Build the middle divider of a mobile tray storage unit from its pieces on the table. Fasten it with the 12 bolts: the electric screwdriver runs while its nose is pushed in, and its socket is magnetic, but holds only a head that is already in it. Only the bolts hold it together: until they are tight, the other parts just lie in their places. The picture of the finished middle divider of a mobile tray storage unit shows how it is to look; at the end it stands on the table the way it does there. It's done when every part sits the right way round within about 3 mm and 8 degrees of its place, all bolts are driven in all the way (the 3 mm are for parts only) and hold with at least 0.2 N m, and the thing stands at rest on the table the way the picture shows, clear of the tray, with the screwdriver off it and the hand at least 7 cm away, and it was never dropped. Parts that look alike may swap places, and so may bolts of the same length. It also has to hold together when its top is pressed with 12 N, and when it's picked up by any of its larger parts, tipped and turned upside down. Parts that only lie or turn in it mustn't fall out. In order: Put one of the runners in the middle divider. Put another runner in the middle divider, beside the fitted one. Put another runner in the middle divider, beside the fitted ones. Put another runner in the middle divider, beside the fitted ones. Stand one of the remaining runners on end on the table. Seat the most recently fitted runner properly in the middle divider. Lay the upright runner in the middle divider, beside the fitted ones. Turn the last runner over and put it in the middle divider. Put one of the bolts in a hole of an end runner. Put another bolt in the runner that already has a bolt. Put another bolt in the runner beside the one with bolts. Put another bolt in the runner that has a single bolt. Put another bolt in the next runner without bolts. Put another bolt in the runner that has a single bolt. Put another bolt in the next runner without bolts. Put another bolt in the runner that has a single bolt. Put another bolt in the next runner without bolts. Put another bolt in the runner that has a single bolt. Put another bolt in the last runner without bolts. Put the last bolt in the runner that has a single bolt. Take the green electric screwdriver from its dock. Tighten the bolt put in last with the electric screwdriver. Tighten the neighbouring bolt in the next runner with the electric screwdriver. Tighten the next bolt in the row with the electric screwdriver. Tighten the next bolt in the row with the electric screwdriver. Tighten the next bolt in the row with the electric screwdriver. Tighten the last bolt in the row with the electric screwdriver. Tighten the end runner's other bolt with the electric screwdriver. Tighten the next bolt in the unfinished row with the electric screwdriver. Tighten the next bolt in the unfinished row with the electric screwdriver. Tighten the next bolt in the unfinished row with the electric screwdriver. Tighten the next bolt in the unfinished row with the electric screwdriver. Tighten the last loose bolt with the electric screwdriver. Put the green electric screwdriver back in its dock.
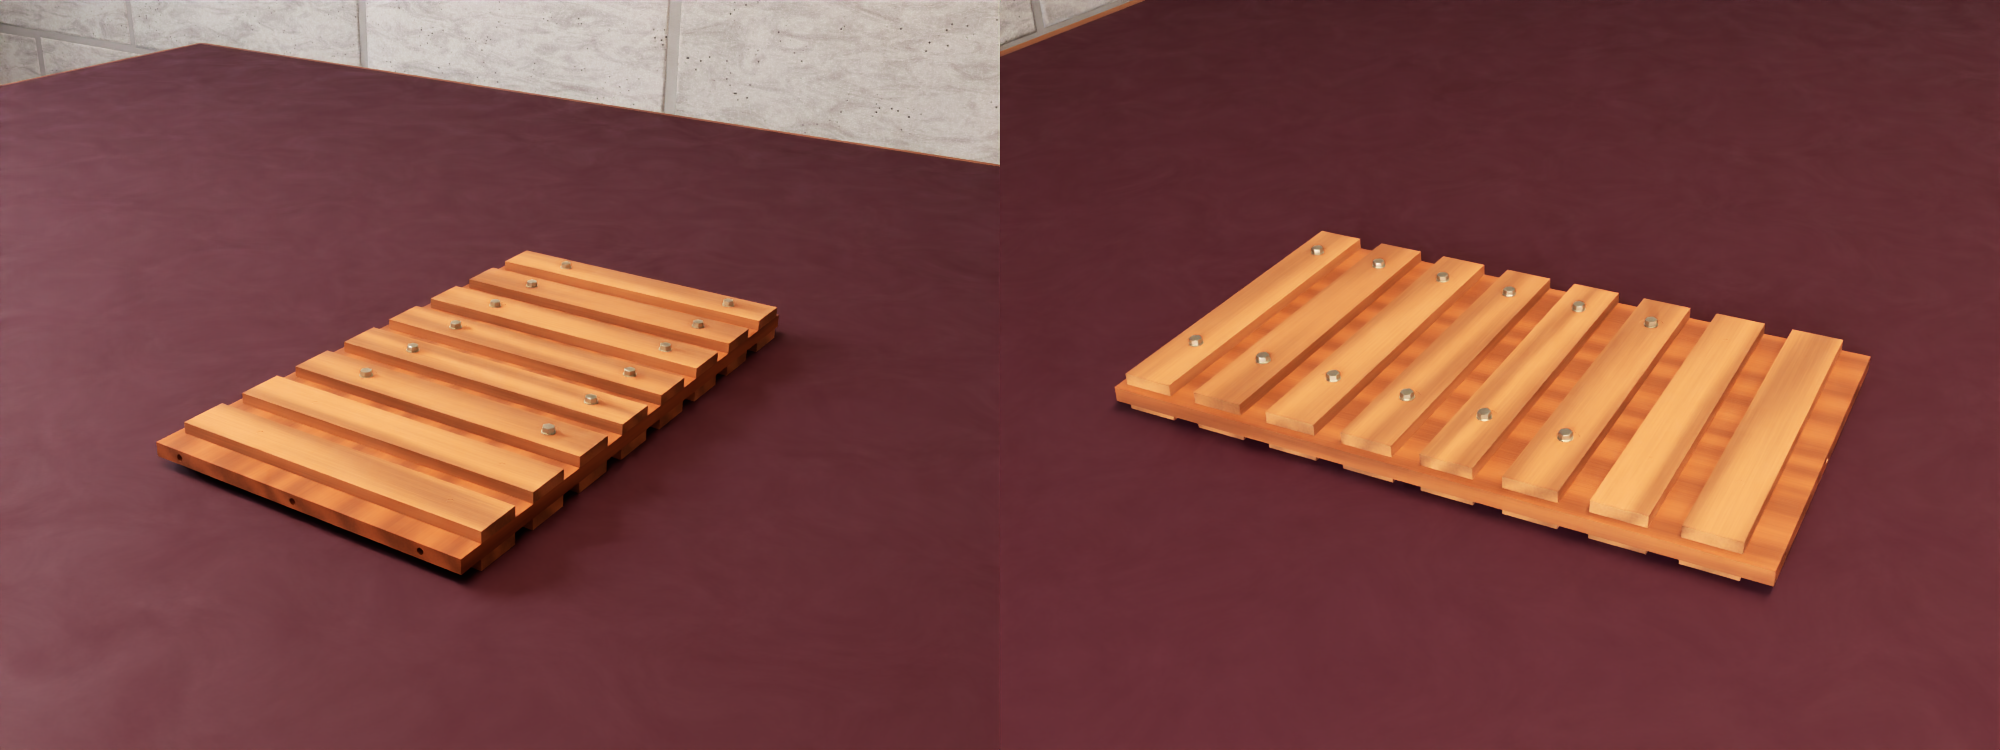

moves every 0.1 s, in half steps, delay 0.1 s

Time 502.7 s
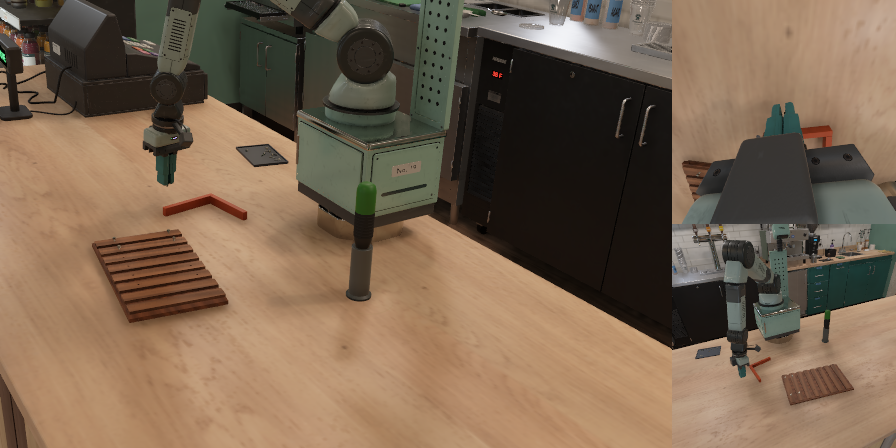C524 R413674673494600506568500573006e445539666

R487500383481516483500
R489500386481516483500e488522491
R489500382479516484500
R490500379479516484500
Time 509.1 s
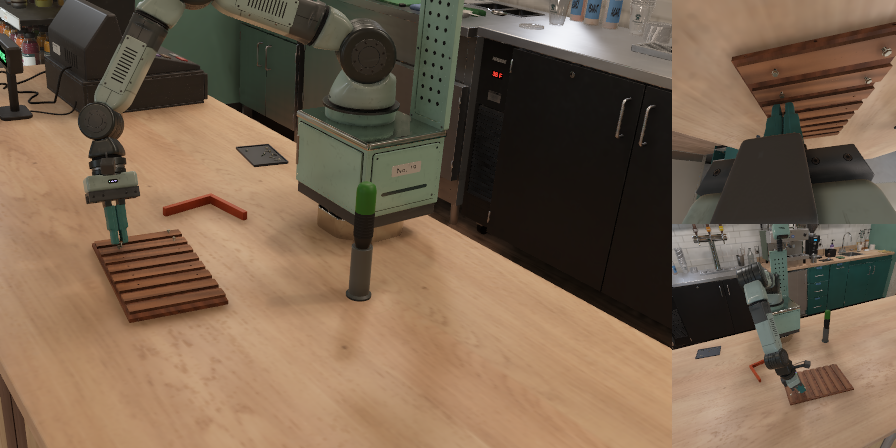C524 R407675599520589460589500545006e436559652

R507512492
R506514490
R506514490
R505514493
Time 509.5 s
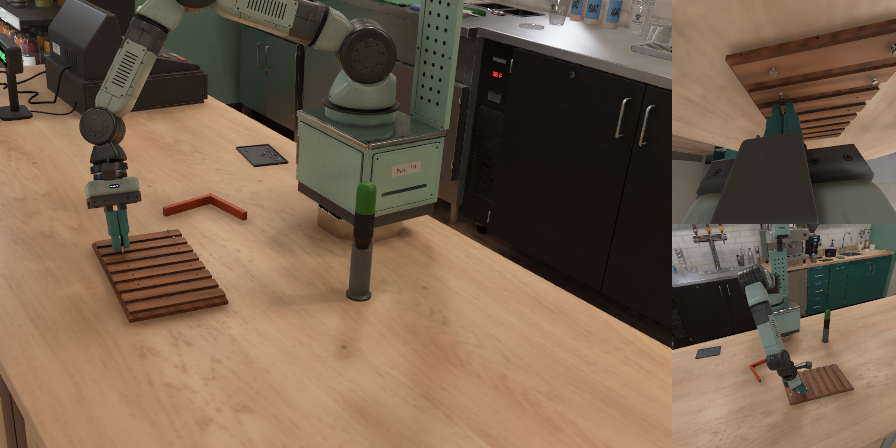C524 R408678597520590460589500545006e436560651

R503510498
hold
R498504501
hold
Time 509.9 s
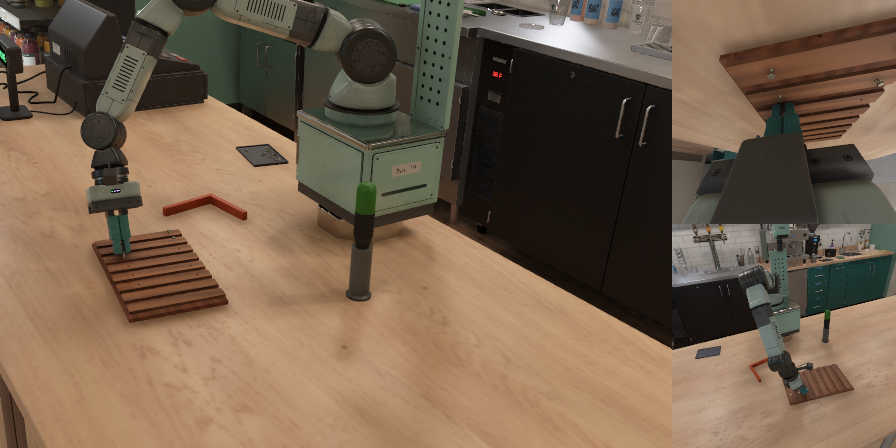C524 R409679596520589460589500545006e435561650

hold
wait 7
R498502501
R498498501
hold
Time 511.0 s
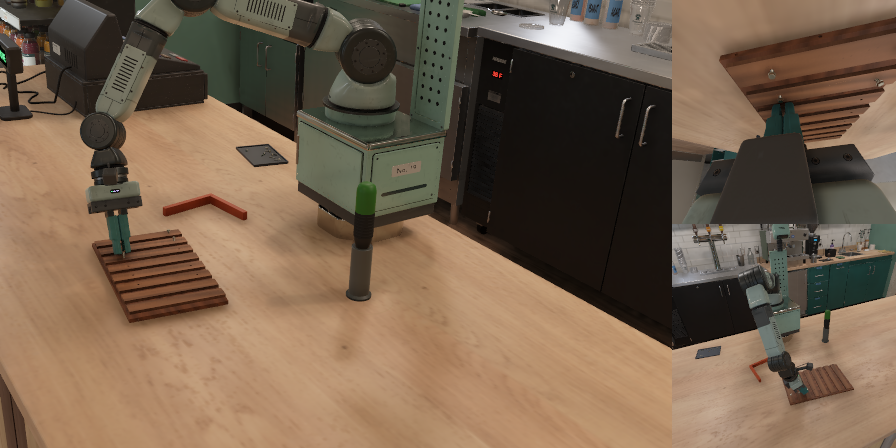C524 R409679596521589460589500545006e435562650

R500496500
R500502500
R498506501
hold
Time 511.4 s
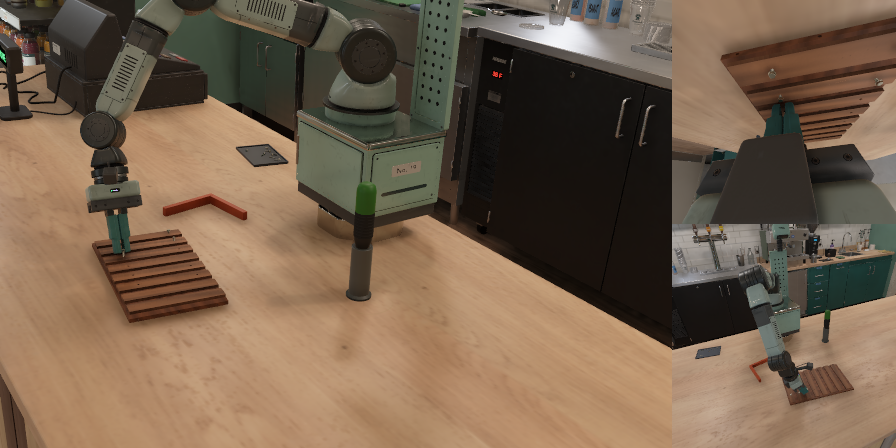C524 R409679597520590460589500545006e435561650

hold
R500500500
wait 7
R500500500500502500514
R500500500500502500505
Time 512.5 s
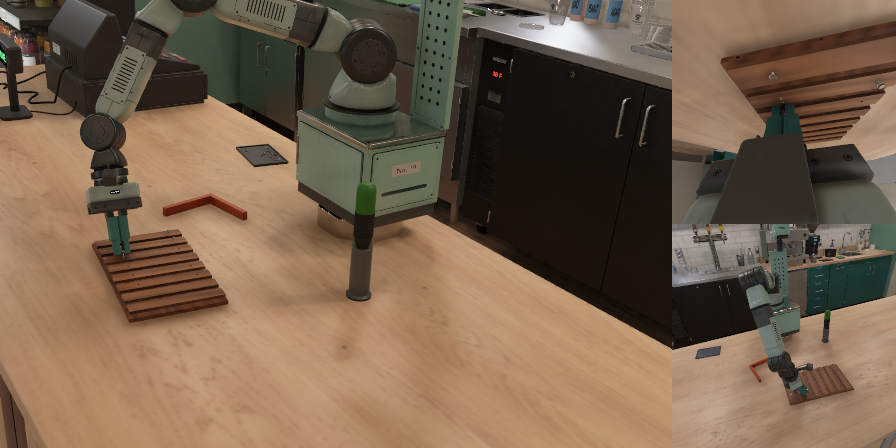C524 R409680597520589460589500545006e435562650

hold
hold
hold
hold
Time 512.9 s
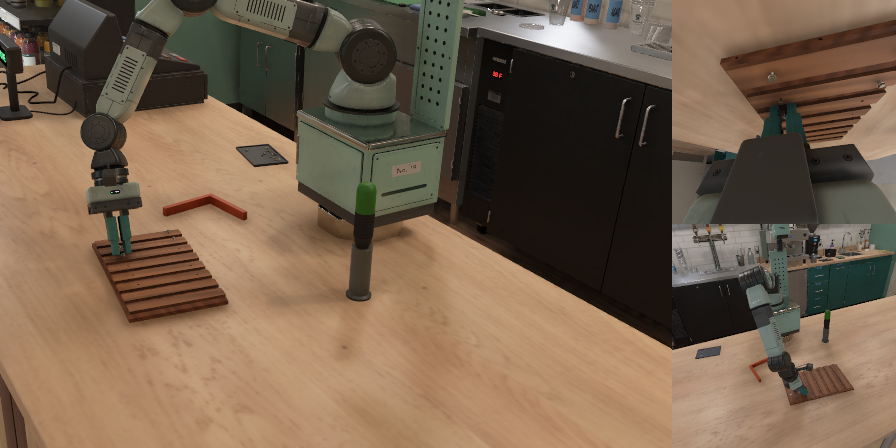C524 R409680597520589460590500544011e435562650

hold
hold
hold
hold
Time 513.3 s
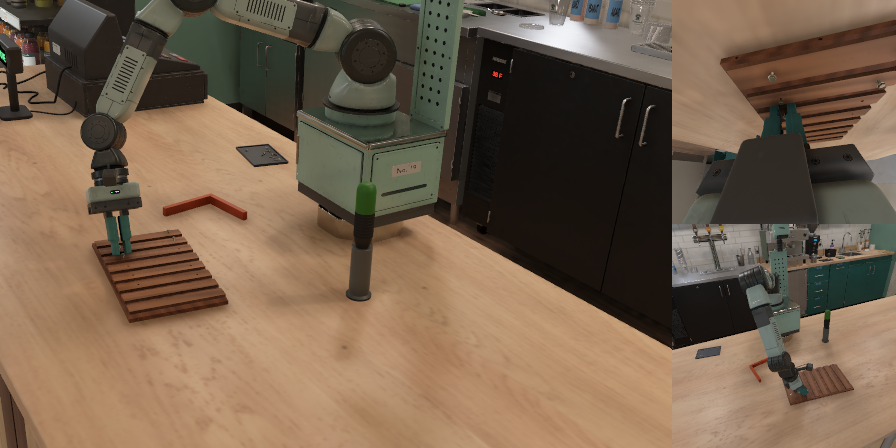C524 R409680597520589460590500544011e435562650

hold
hold
hold
hold
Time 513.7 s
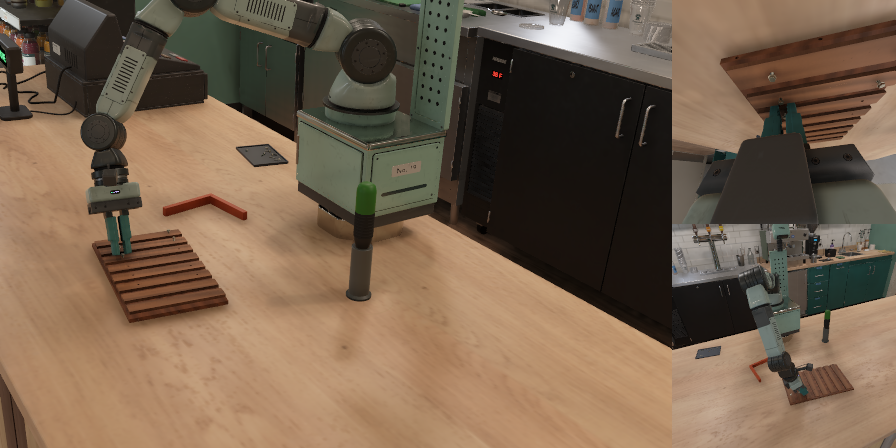C524 R409680597520589460590500544011e435562650

hold
hold
hold
hold
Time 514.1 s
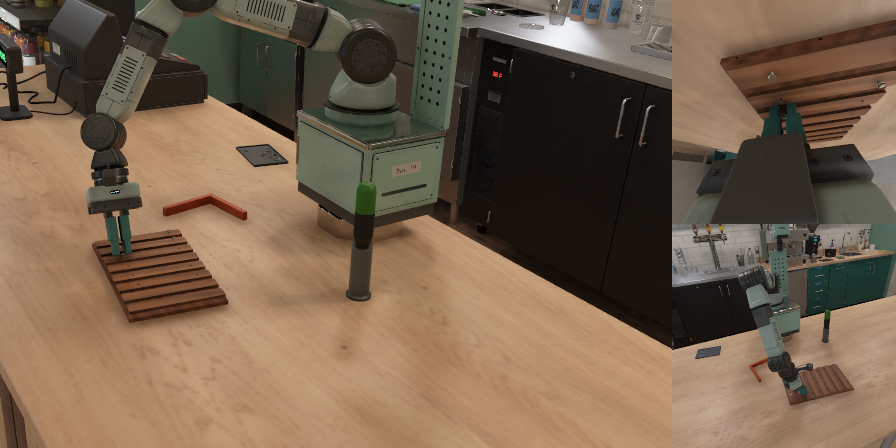C524 R409680597520589460590500544011e435562650

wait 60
R500498500
R500494500
R501488502500498500500
R502480511500496500500
R502474524500494500500
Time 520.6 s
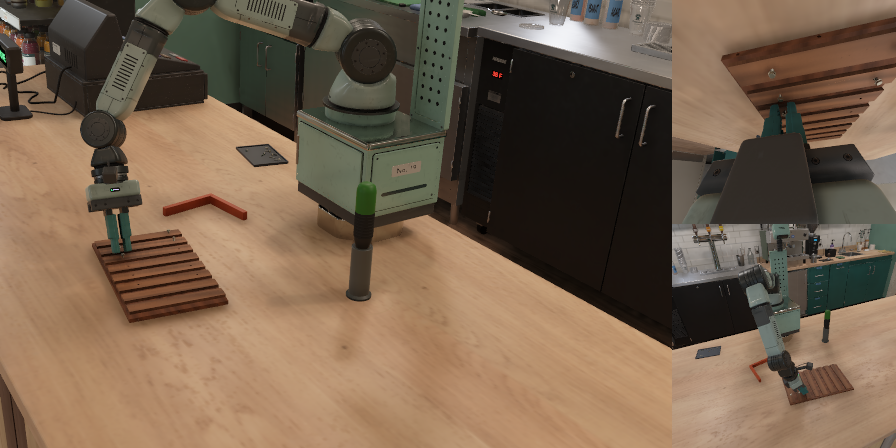C524 R409678597520590460589500545011e435561650

R505476548501490502500
R506480570501484502500
R509488592503480501500
R511494607505478501500
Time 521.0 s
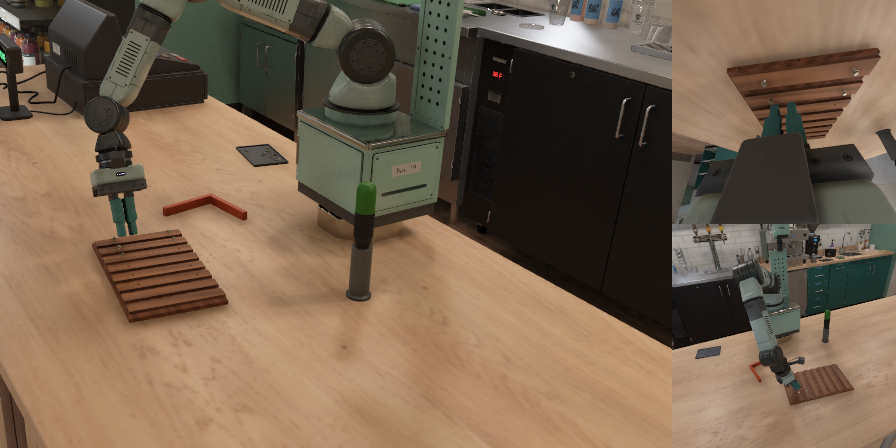C524 R410674608522590462585501553011e437556656

R516498611506480503500
R517498613507482505500e511478558
R516500611507484505500
R516502611508486507500
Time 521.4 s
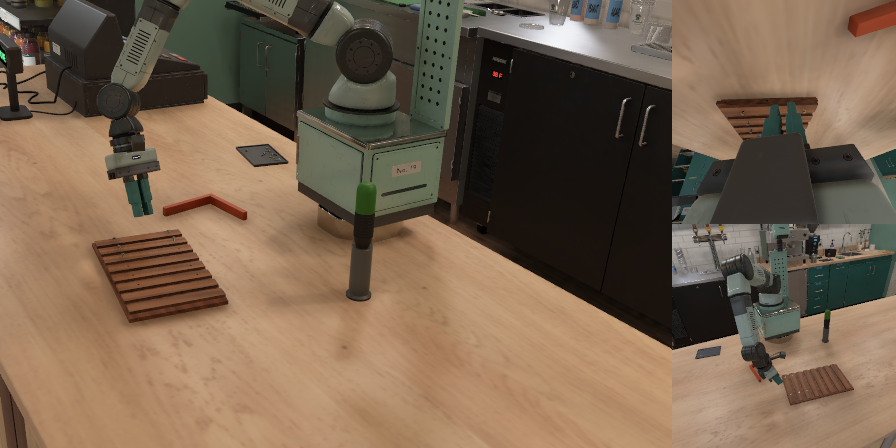C524 R413673631524592470577500564011e438551667

R519500612509488508500
R520498611510490510500
R522498614513490511500
R525500610513490511500
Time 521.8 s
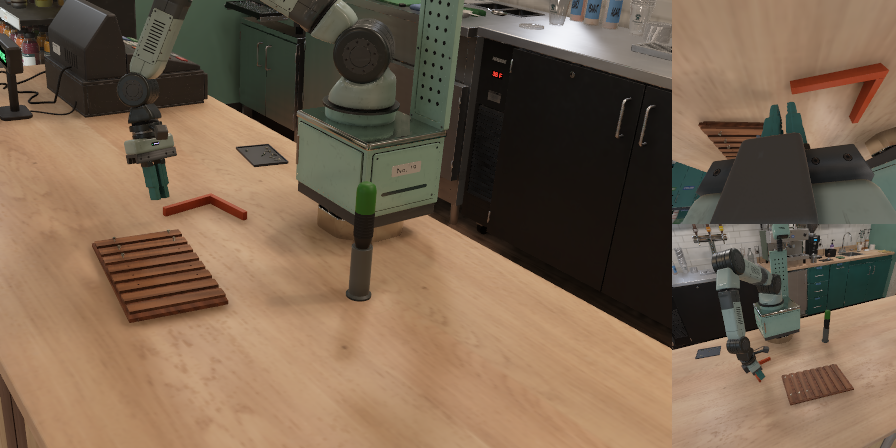C524 R417673654520595478571501570011e441546677

R528498611514490513500
R530496615514490515503
R531498614514492515500
R533502613516492516500
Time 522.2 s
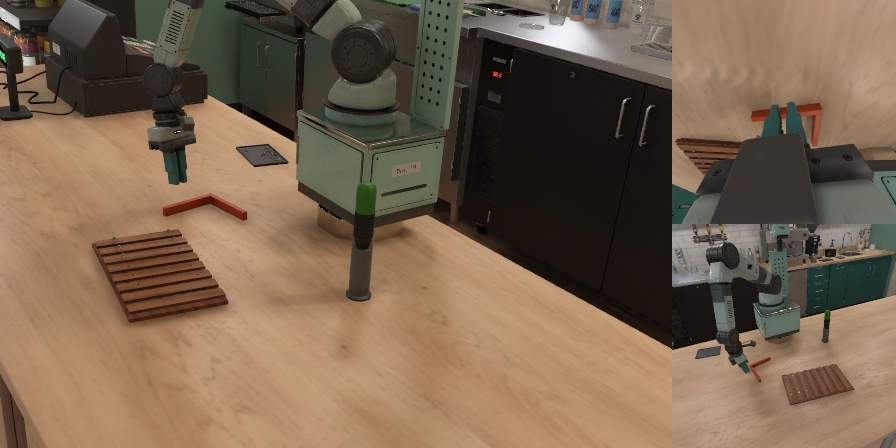C524 R423673677512599488566501575012e447540685

R535502612516492516496
R536498609516492519500
R541494610517492520500
R541492603518492522500
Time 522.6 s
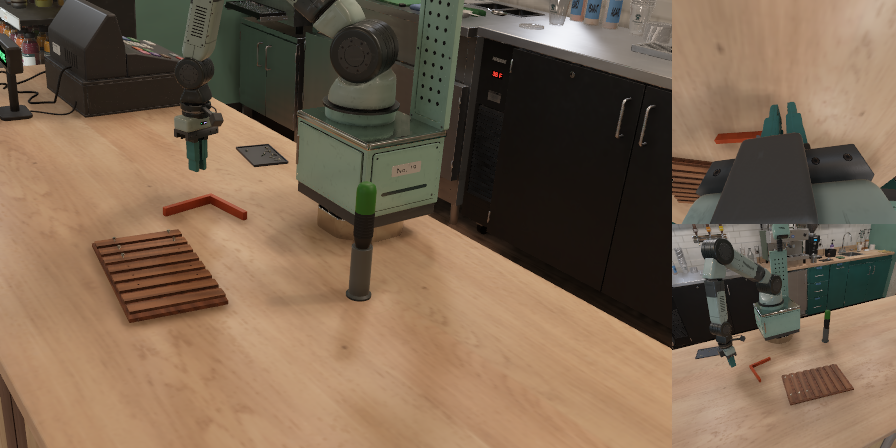C524 R430673700500600499562501579010e452536693

R543496602518492522500
R548498602518494522500
R548498599519494524500
R551494604520494526500e532506555
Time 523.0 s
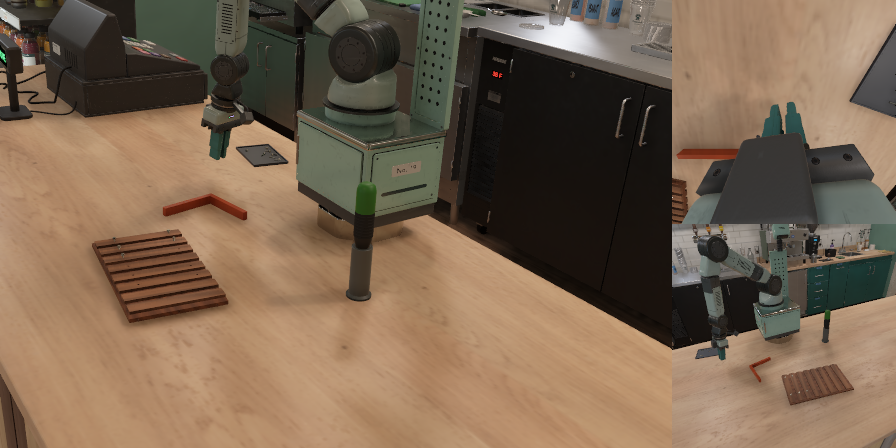C524 R439672721484598511558500582010e458534702

R552494602518494527500
R556494600518494527500
R556496597519494528500
R556496597520494530500
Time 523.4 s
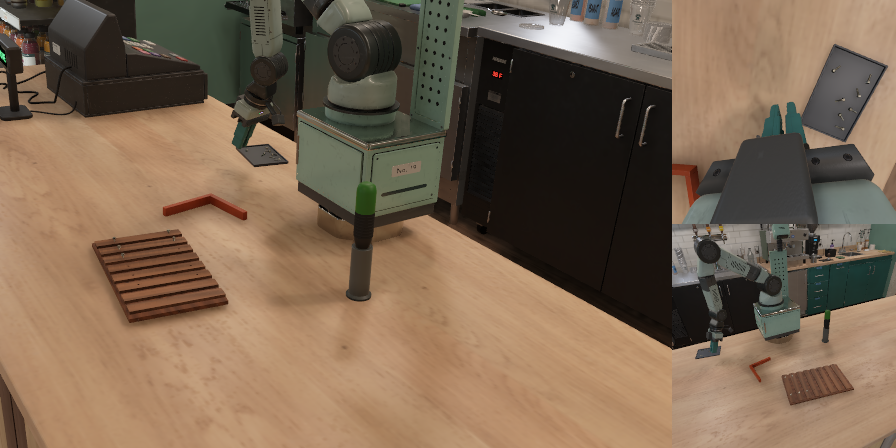C524 R450671742465591522554500584010e467536716

R554496596520494530500
R551498588517494529500
R544502572515496526500
R534504554512496521500
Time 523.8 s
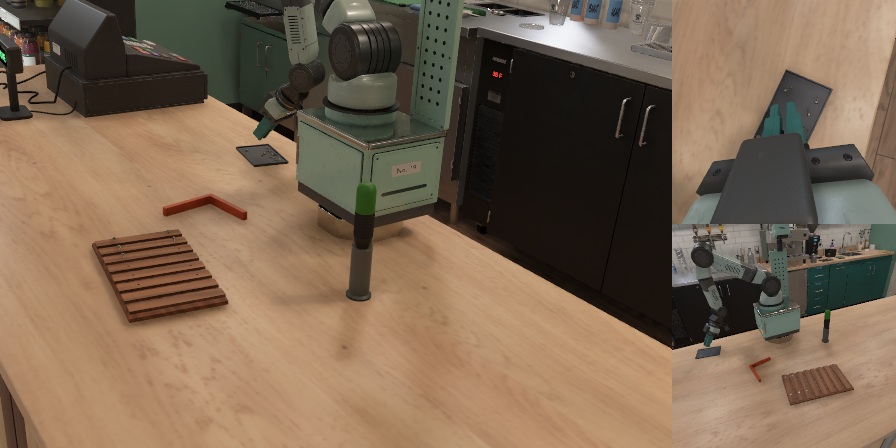C524 R461670761446578531550500586010e480542732

R520506535507498512500
R511508519504500507500
R502506508
R502502503
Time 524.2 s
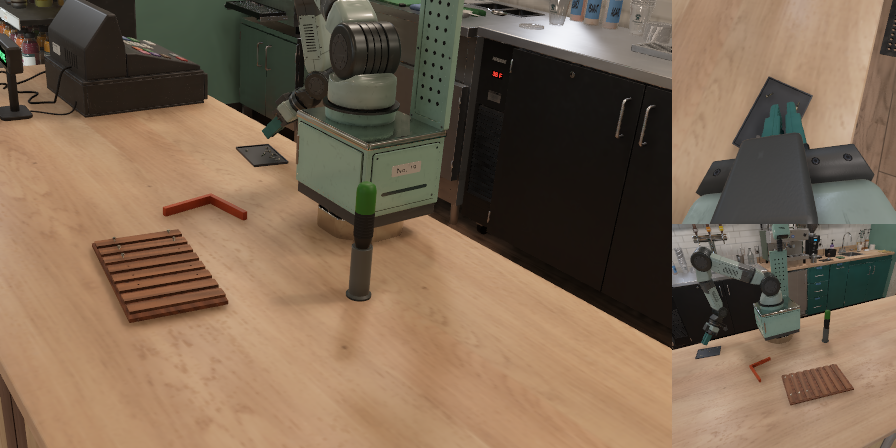C524 R465671767439572534549500587010e487548740

hold
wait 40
R500502500
R500506500501500502500
R498510501503500505500
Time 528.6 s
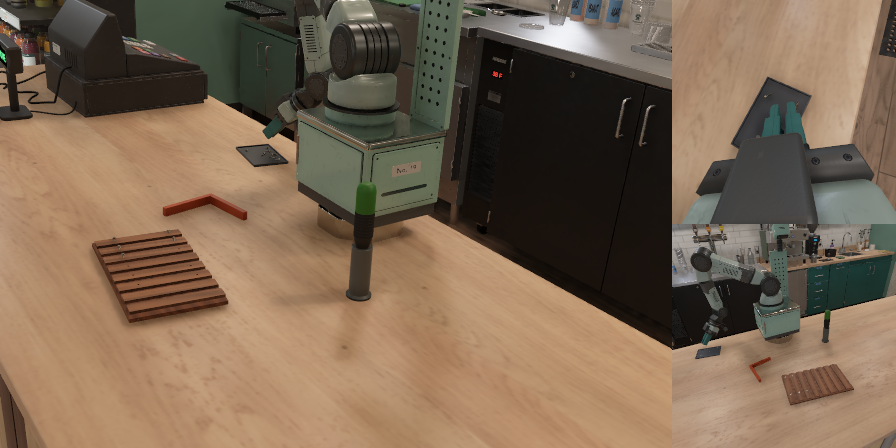C524 R465671767439572534549500587010e487549740

R498520501506500510500
R497528499508498514500
R499530498508498514500
R498526501507500512500
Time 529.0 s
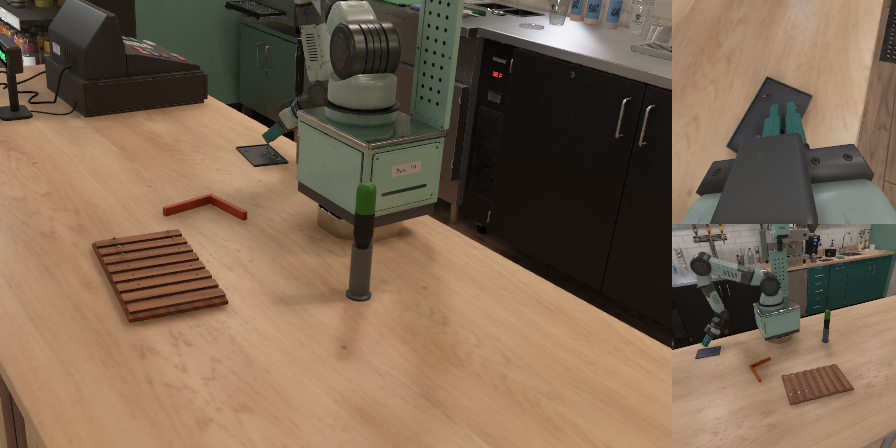C524 R465675767435567537549500587010e488556744

R498524501
R499518503502500503500
R498512501
R502510499
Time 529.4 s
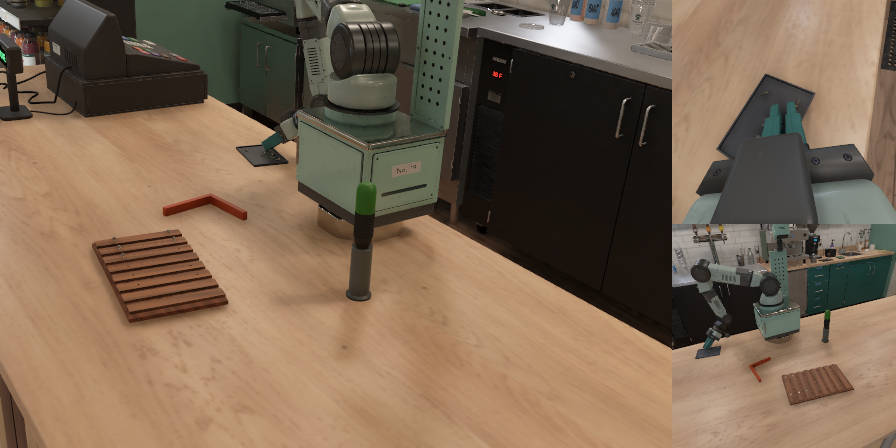C524 R464680768431562539549500587010e489564747

R500506500
hold
hold
R500500500500500500490
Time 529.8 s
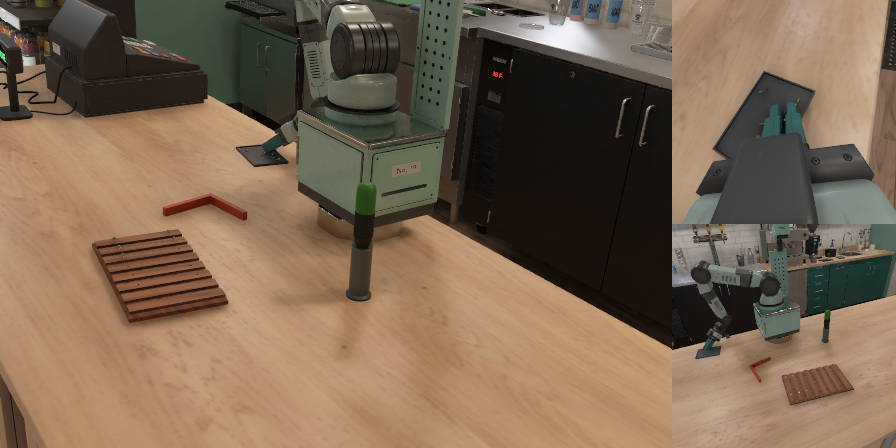C524 R464681767431561539549500587010e489565748

hold
hold
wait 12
R500498500
R501492497
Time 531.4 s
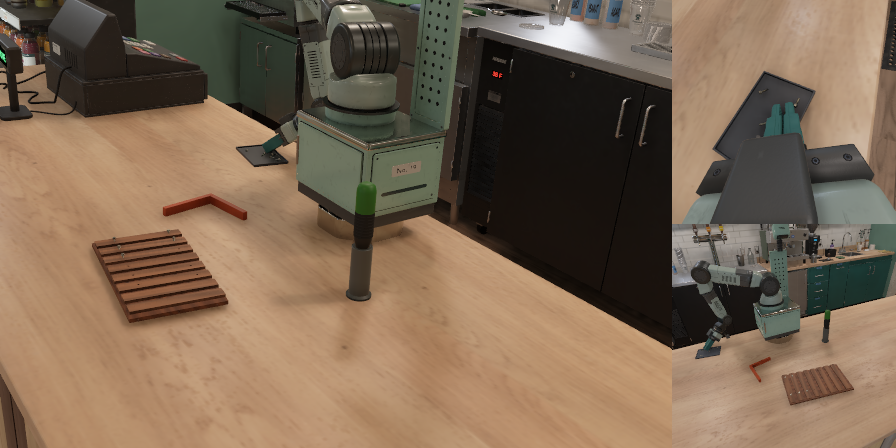C524 R464681767431561539549500587006e489565748

R499484494
R491478489498502497500
R481474479496502493500
R465472465494504490500
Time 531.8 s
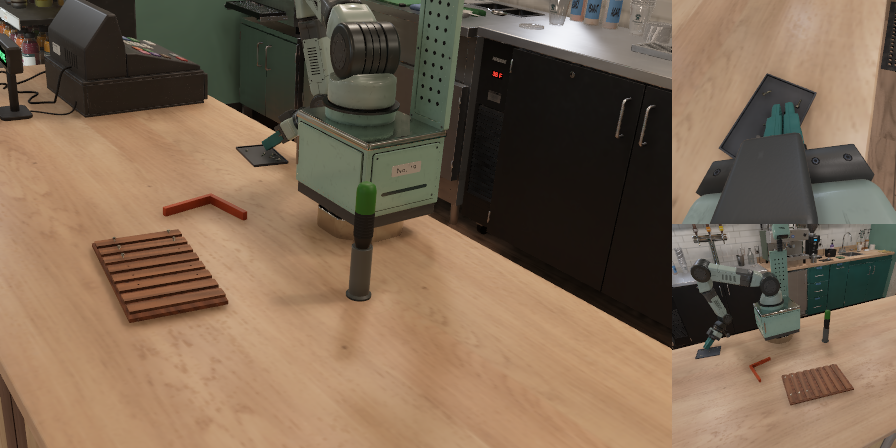C524 R464679766432562539549500587006e488562746

R449476449492508486500
R436482431490510483500
R430488420486510480500
R428492417485510479500
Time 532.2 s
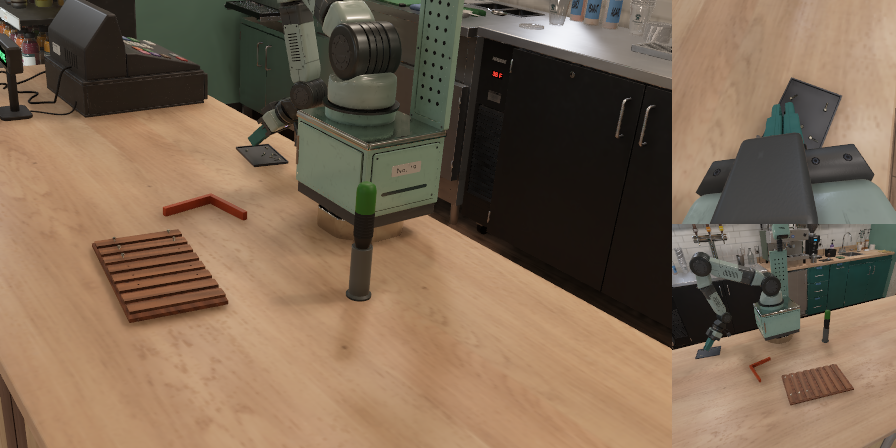C524 R454674756440570538553500585006e477552736

R431494417485510479500
R435496415485512479500
R437498412483512480500
R438502409483512480500
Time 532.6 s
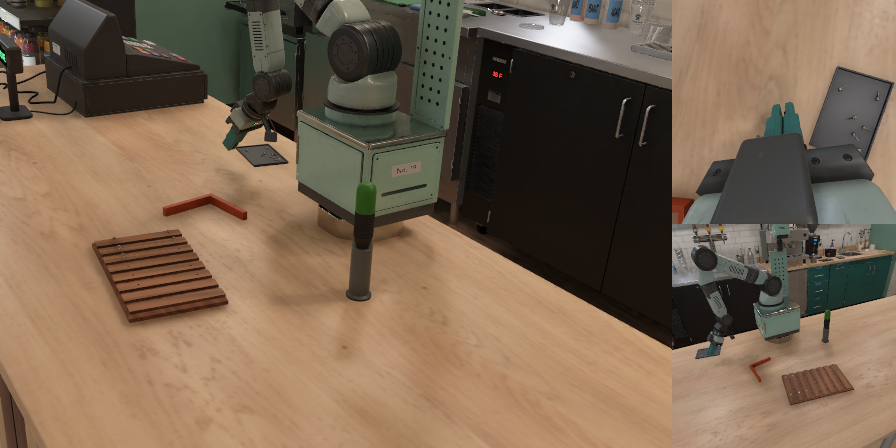C524 R440672739454582534560500580006e463543718

R441506407483512480500
R446506404482512478500
R451502399481512479500
R457498398481512479500
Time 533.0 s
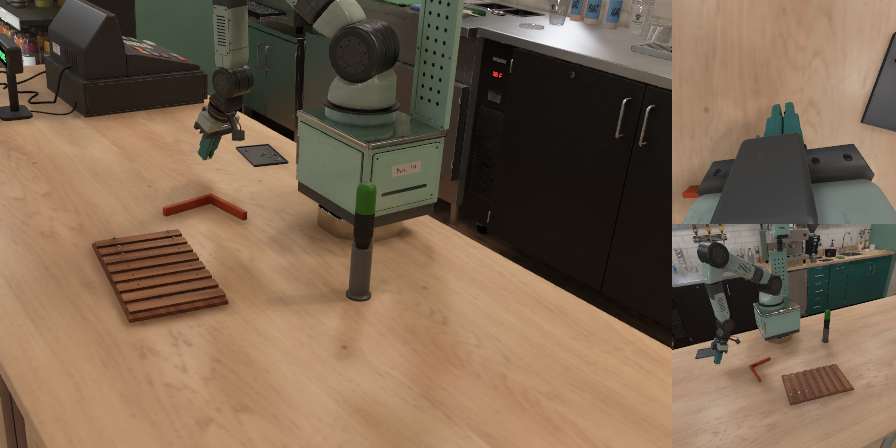C524 R428673720469591527566500575006e452538697

R464500391481512479500
R470502385479512480500
R482504386479512480500
R488504384479512480500
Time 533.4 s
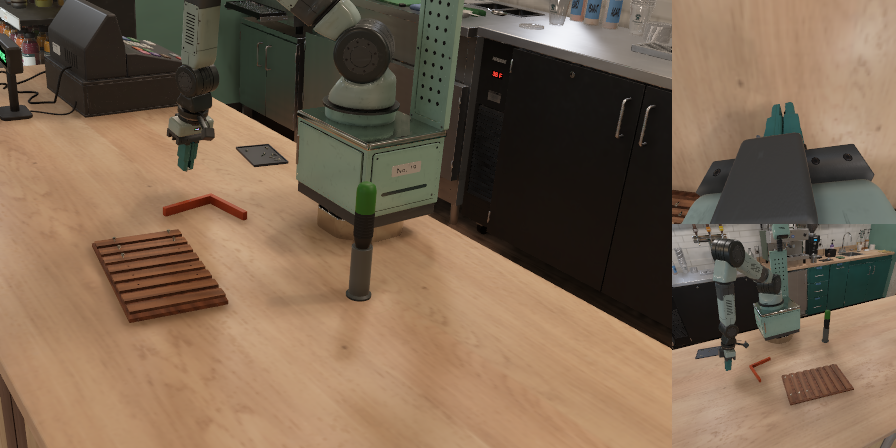C524 R420673698485598516573500569006e447537676

R494502378477512481500
R502498381478512483500
R508498379477512484500
R513500379477510484500
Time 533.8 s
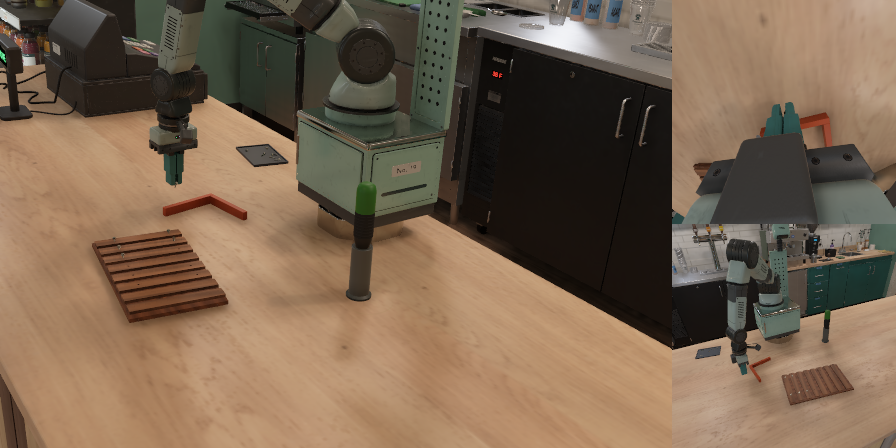C524 R419673673499600501578500562006e445538661

R517502382478510485500
R518500383478512485500
R521500381478512485500
R528498384479510487500
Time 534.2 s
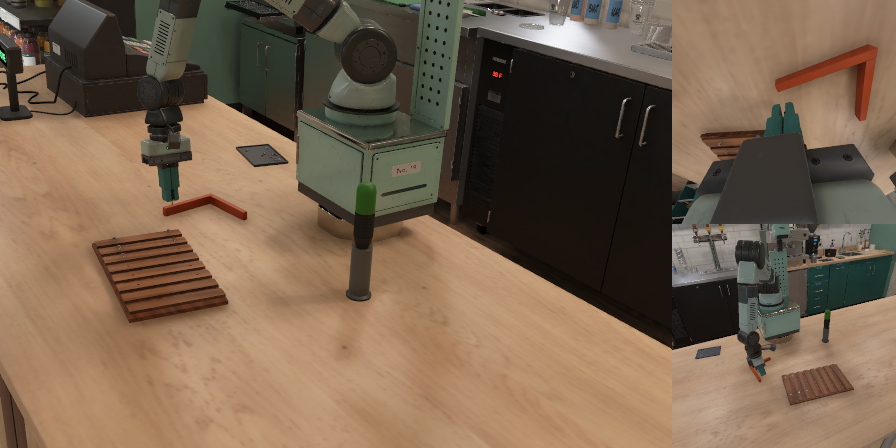C524 R422673648510598485583500556006e445539654

R531500382479510487500
R532500391479510487500
R529502402480510489500
R524502419483508491500
